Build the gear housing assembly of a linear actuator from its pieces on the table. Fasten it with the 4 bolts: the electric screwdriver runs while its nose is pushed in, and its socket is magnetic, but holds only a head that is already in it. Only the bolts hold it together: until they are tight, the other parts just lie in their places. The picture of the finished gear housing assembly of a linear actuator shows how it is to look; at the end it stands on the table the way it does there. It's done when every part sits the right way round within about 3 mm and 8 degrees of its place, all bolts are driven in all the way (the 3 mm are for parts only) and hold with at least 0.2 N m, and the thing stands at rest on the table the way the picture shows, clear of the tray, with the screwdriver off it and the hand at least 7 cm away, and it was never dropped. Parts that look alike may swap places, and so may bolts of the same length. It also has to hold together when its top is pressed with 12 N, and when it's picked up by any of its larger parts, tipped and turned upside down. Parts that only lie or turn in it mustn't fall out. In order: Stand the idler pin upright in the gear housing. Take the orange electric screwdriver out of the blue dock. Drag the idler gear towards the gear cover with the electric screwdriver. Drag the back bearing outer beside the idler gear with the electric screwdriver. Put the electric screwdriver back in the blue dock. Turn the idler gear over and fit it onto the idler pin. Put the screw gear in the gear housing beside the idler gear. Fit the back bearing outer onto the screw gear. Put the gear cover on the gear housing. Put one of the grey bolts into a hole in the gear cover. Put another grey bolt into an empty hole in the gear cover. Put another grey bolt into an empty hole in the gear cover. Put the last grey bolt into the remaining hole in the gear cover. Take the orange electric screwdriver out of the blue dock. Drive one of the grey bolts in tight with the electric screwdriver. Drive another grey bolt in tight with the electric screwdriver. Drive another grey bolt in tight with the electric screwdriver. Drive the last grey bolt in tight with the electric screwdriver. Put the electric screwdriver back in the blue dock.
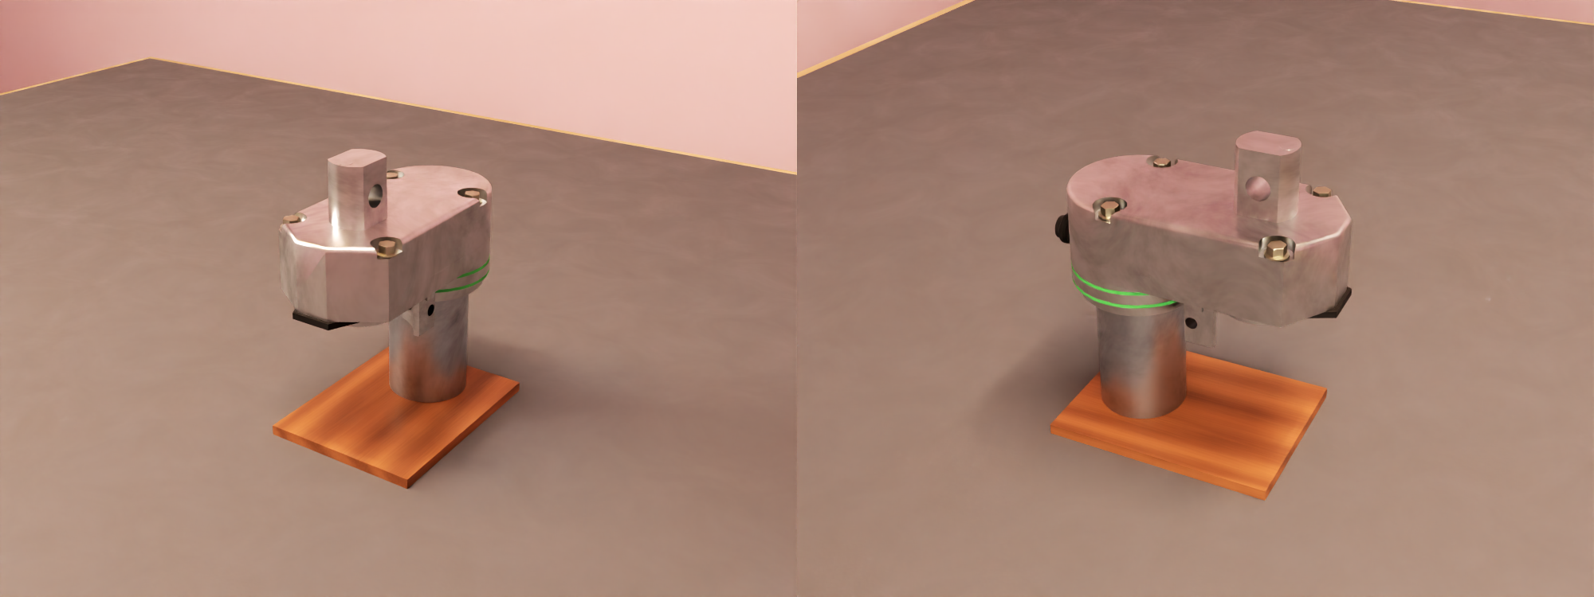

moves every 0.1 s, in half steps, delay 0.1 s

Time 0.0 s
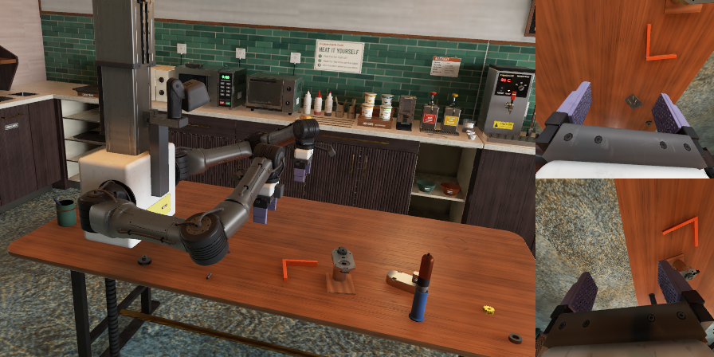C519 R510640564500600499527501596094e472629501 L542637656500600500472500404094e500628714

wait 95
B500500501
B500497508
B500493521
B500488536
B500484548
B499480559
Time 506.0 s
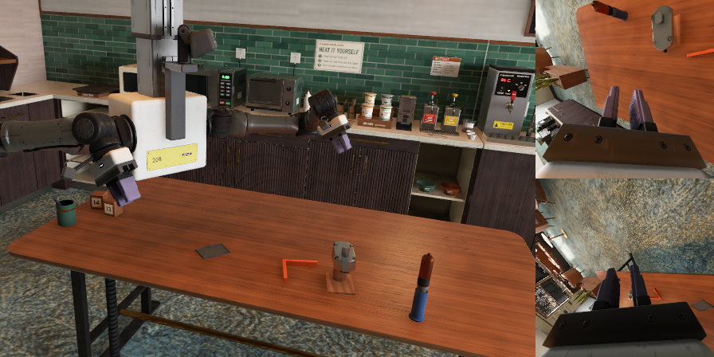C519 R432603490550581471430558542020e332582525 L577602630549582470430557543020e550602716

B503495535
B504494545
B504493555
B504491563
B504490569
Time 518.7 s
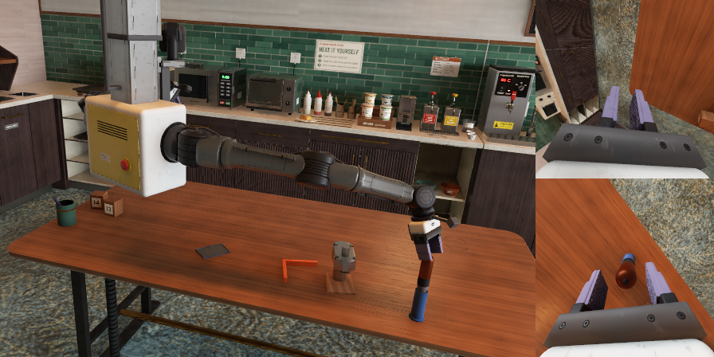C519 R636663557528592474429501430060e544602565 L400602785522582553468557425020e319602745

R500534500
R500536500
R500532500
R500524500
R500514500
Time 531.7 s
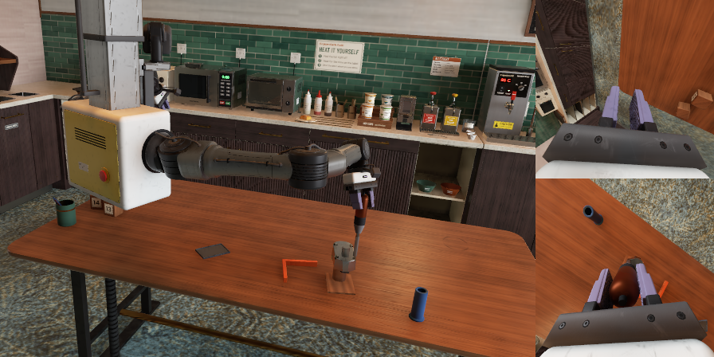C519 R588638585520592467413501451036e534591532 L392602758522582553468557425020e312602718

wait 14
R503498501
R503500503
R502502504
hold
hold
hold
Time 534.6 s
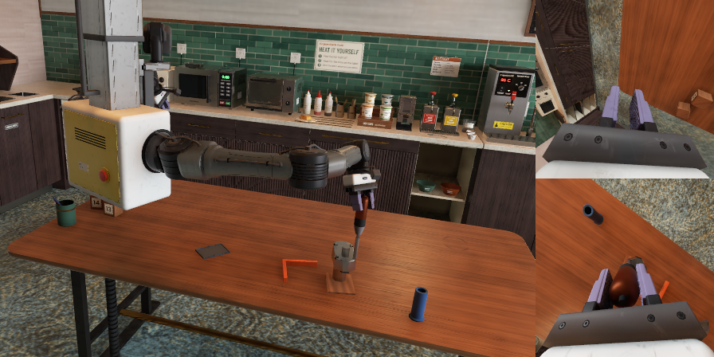C519 R588639585520592467413501451036e534591532 L392602758522582553468557425020e312602718

hold
hold
hold
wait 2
R500504500
R503504501
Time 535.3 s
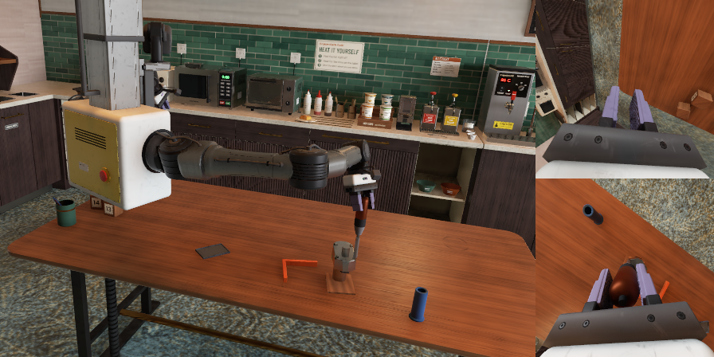C519 R588639585520592466413501451036e534591532 L392602758522582553468557425020e312602718

R502504499
R500504496
R498504494
R497504497
hold
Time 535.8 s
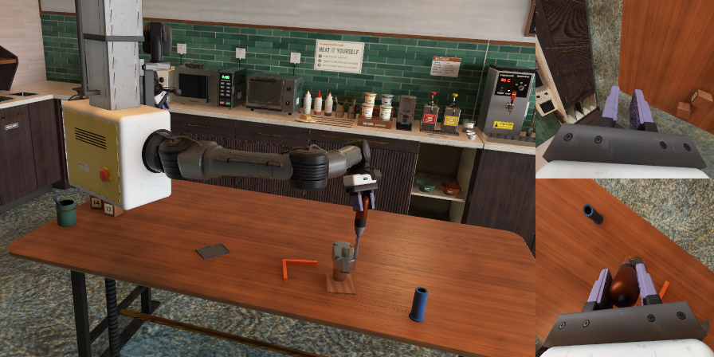C519 R588639585520592467413501451036e534591532 L392602758522582553468557425020e312602718

R497504499
R496506500
R496506502
R499504503
R499504498
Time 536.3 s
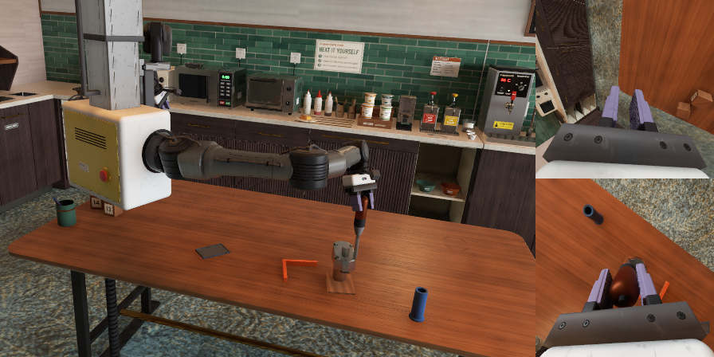C519 R588639585520592466413501451036e534591532 L393602758522582553468557425020e312602718

hold
hold
hold
R499506498
R500506500
R501504502
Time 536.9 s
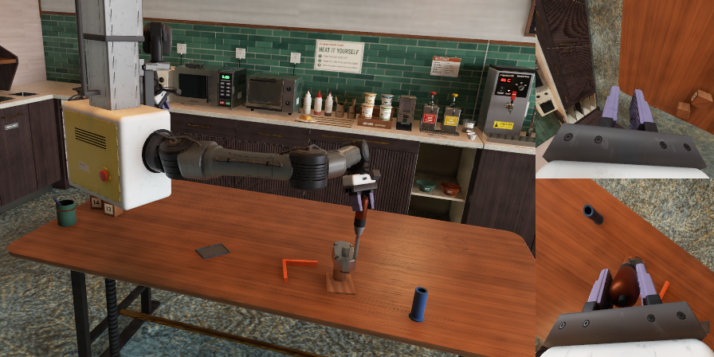C519 R588639585520592467413501451036e534591532 L392602758522582553468558425020e312602718

R498504501
hold
R499506498
hold
R500504500
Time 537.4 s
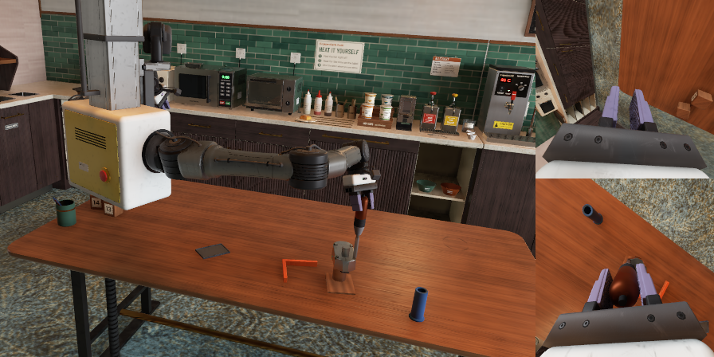C519 R588640585519592466413500451036e534591532 L392602758522582553468557425020e312602718

R501504502
R505502502
hold
R503504501
R500506500
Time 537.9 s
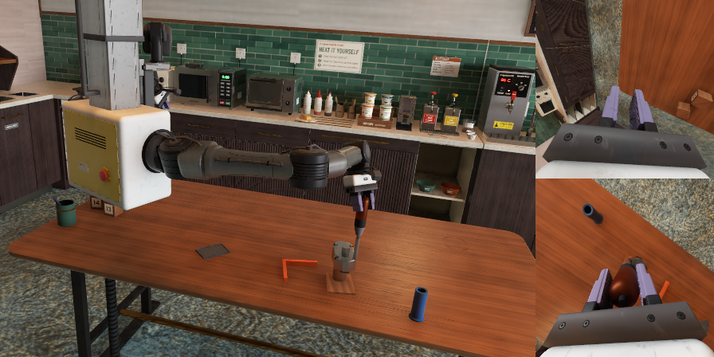C519 R589640586519592466413500451036e535591533 L392602758522582553468557425020e312602718

R499506498500500500500
R499508498498500501500
hold
R499510498499500503500
R499510498
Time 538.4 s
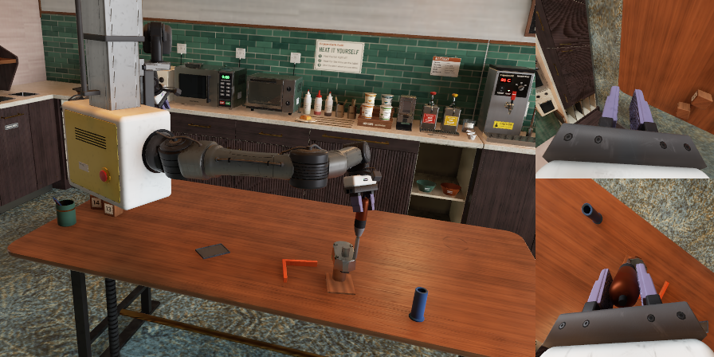C519 R589641586519592466413499451036e535591533 L393602758522582553468558425020e312602718

R499510498
R497510499
R497512497
hold
R497514497
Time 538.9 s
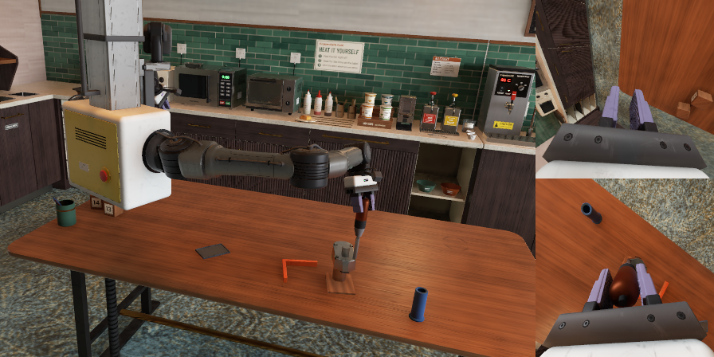C519 R589641586518592466413498451036e535591534 L393602758522582553468558425020e312602718

R496500502
hold
R497502499
hold
hold
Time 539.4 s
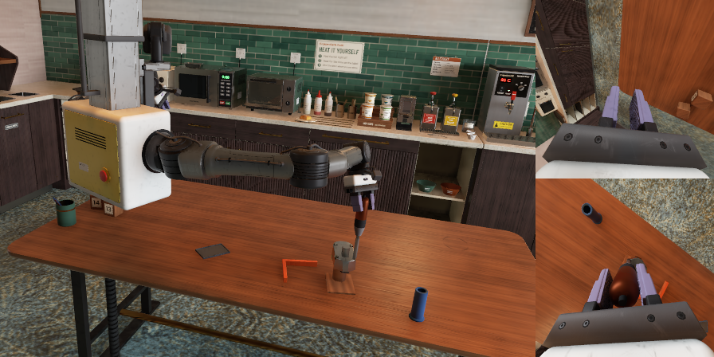C519 R589640586518592465413499451036e535591534 L392602758522582553468557425020e312602718

hold
R497506499
R499510498
R502512499
R502512499
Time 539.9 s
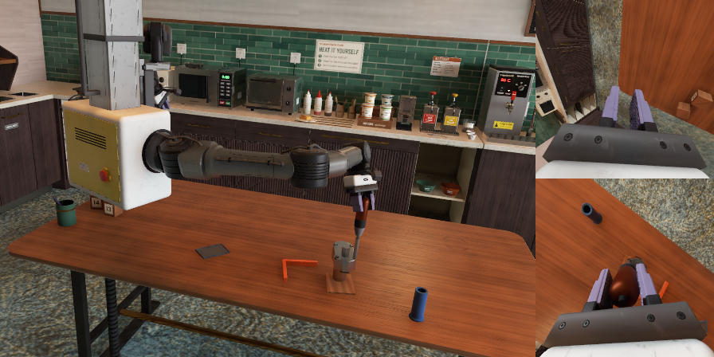C519 R589641586518592466413498451036e535591534 L393602758522582553468558425020e312602718

R501514497
R499514498
R497516499
hold
R497518497
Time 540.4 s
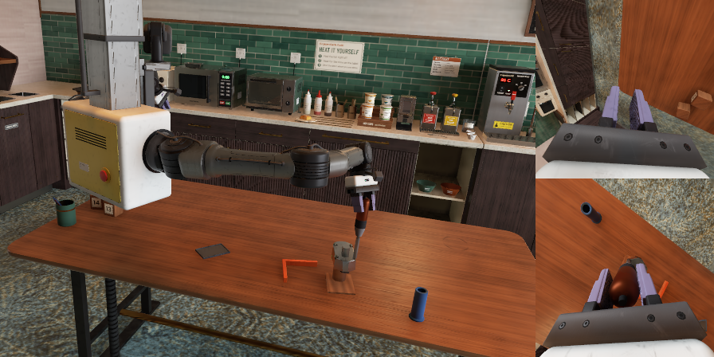C519 R589641586517592465413497451036e535591535 L393602758522582553468558425020e312602718

hold
R498518494
hold
hold
R498516496
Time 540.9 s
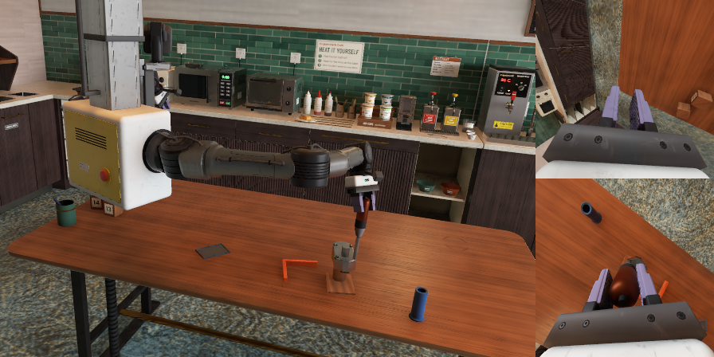C519 R589641586517592466413498451036e535591535 L393602758522582553468558425020e312602718

R498518496
R499518498
hold
hold
R496516495
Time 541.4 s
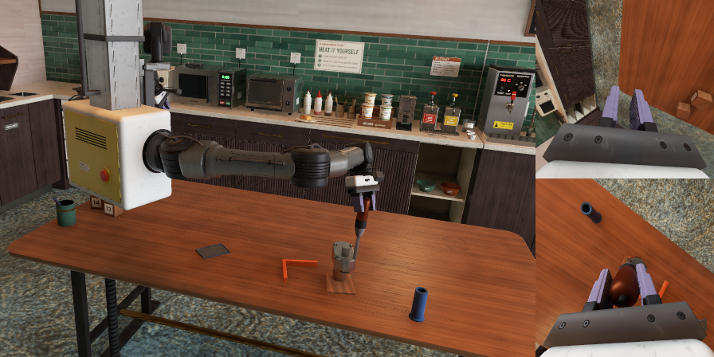C519 R590641586516592465413497451036e535591535 L393602758522582553468558425020e312602718

hold
hold
R498518496
hold
hold
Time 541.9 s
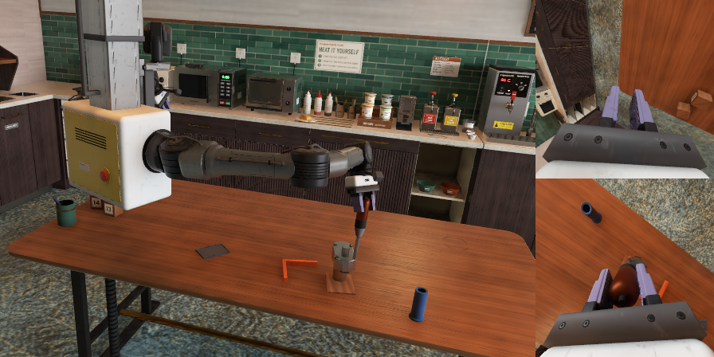C519 R589641586517592466413498451036e535591535 L393602758522582553468558425020e312602718

hold
hold
hold
hold
hold
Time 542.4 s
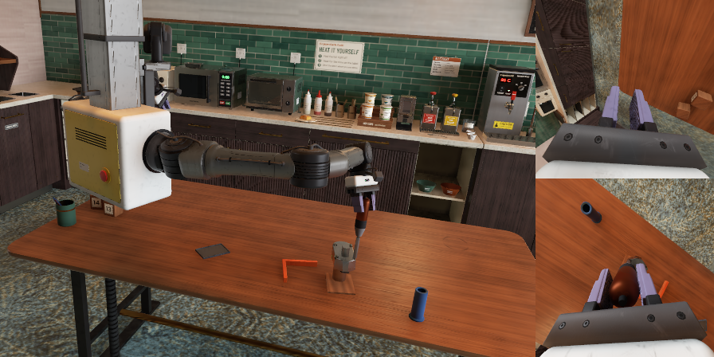C519 R589641586517592466413497451036e535591535 L393602758522582553468558425020e312602718

hold
hold
R498516496
hold
hold
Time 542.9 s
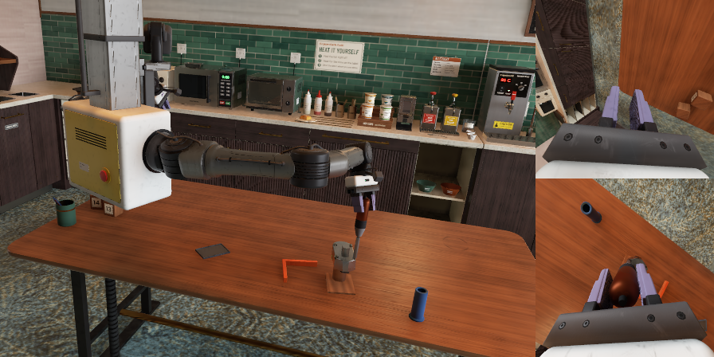C519 R589641586517592466413497451036e535591535 L393602758522582553468558425020e312602718

hold
hold
R497518497
hold
hold
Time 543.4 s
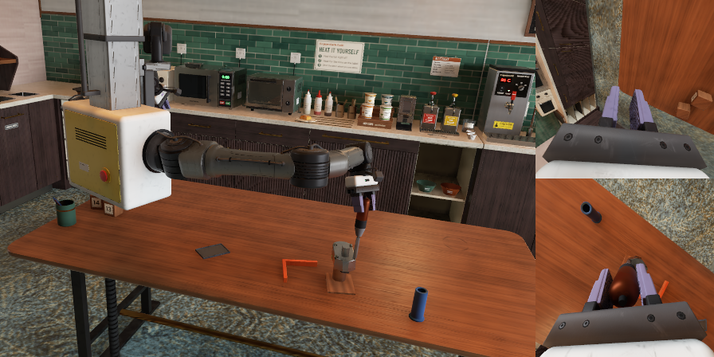C519 R589641586517592466413498451036e535591535 L393602758522582553468558425020e312602718

hold
hold
Re497600493
hold
R498518490
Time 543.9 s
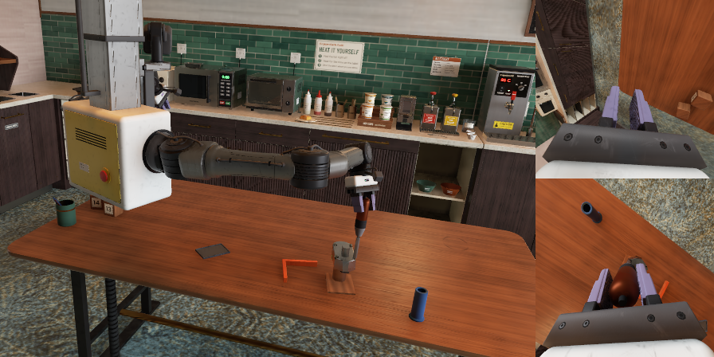C519 R589641587517592465413497450036e535594535 L393602758522582553469558425020e312602718

R498518486
R502516488
hold
hold
R497516499
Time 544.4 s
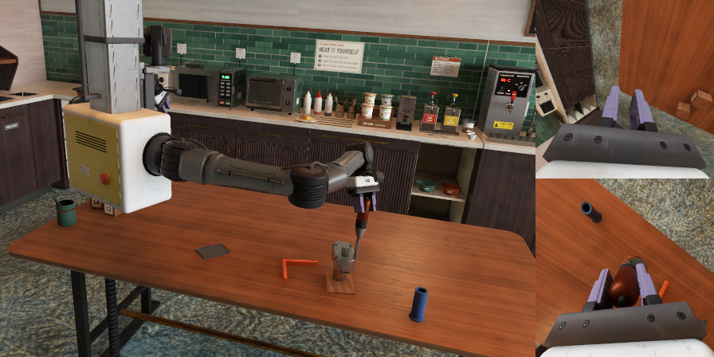C519 R590641586517593466413498450036e535603534 L393602758522582553468558425020e313603719

R497516497
R496518495
hold
R498518494
hold
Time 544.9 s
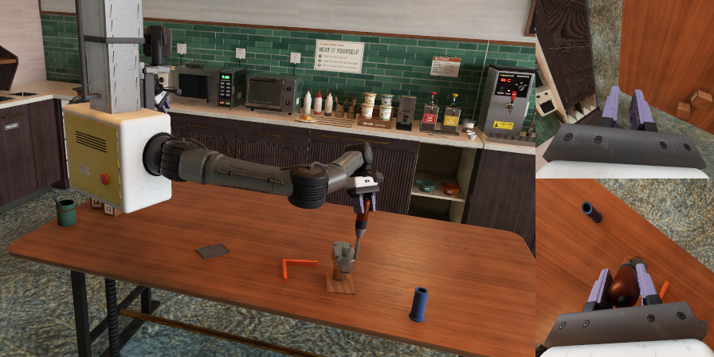C519 R589642586517593466413498450036e535603534 L393602758522582553468558425020e313603719

R500516496
R500516496
R501516497
hold
R499516498
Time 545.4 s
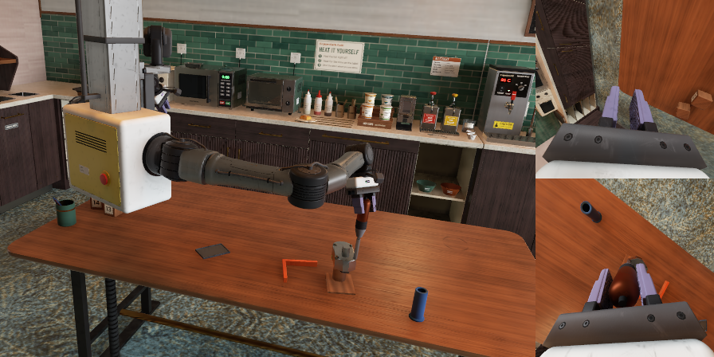C519 R590642586517593467413498450036e535603534 L393602758522582553468558425020e313603719

hold
R497516497
hold
hold
hold
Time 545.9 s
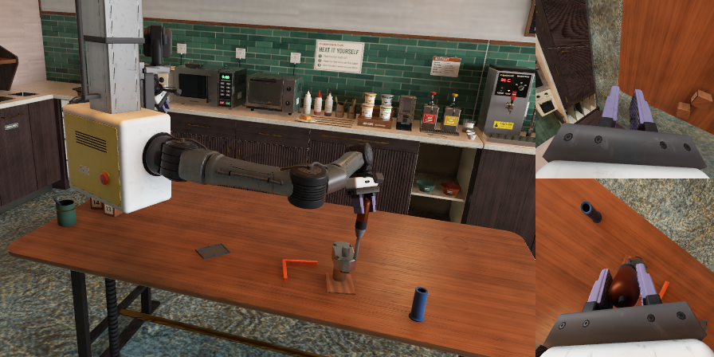C519 R590642586517593466413498450036e535604534 L393602758522582553468558425020e313603719

hold
Re497538499
R498514496
R498514496
hold
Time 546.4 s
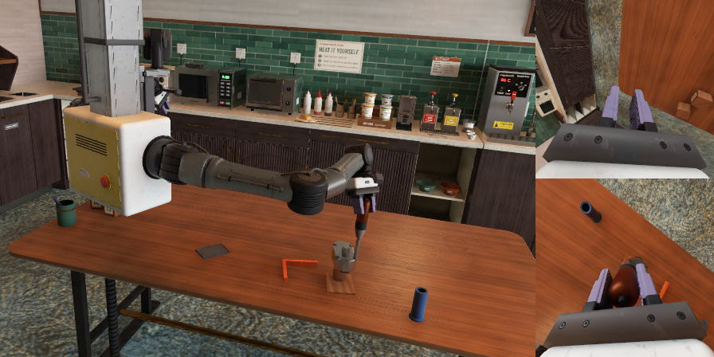C519 R590643586517593466413498450036e535608534 L393602758522582553468557424020e313605719

hold
R498516496
hold
hold
hold
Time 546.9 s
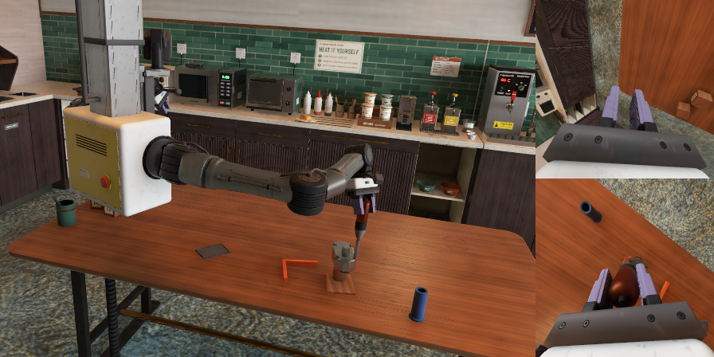C519 R590643586517593466413498450036e535608534 L393602758522582553468558425020e313605719

R499516498
hold
R498516496
R498516496
hold
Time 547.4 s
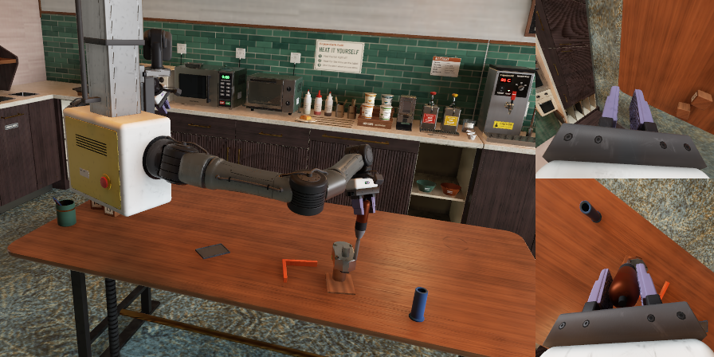C519 R590643586517593466413498450036e535608534 L393602758522582553468558425020e313605719

hold
R498516496
hold
hold
hold
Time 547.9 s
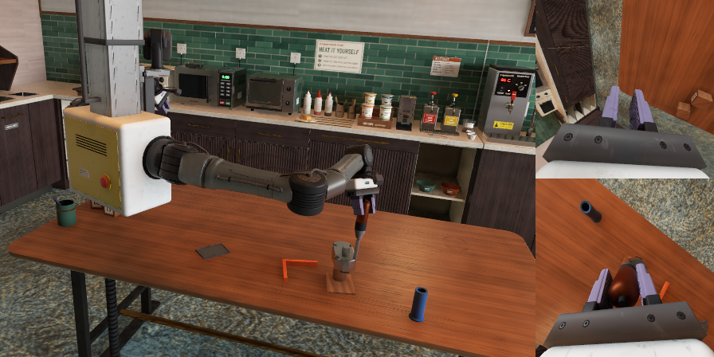C519 R590643586517593466413498450036e535608534 L393602758522582553468558425020e313605719

hold
hold
hold
Re498530501
hold
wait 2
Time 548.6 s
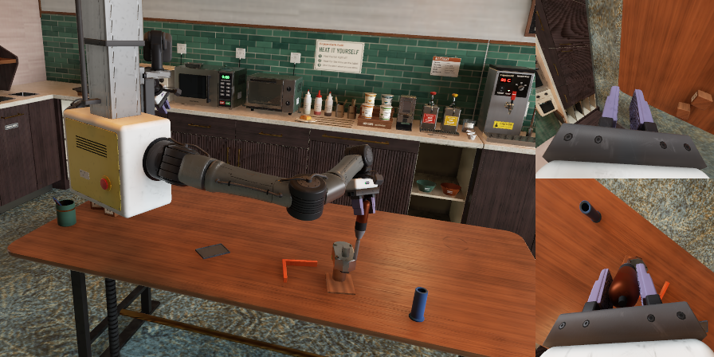C519 R590643586517593466413498450036e535612535 L393602758522582553468558425020e314606719

hold
R499516498
hold
hold
hold
hold
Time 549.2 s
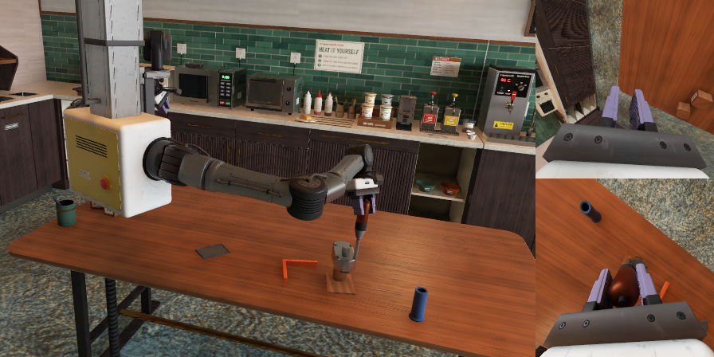C519 R590643586517593466413498450036e535612535 L393602758522582553468558425020e314606719

hold
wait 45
R498512496
R498504496
R498492496
R499480498
